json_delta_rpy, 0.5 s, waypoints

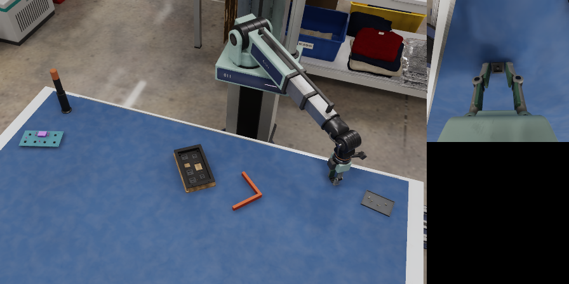R 456 491 18, -1 0 -100, 81 59 -1, 31. Base. Camera 1594 343 1390, -63 -21 -75, -33 95 1

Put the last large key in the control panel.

{"arm": {"position": {"x": 0.6, "y": -0.9, "z": 11.3}, "rotation": {"roll": 0.1, "pitch": -0.7, "yaw": 0.6}, "grip": 0.17}, "base": {"forward": 0.0, "left": 0.1, "turn_left": 0.0}}
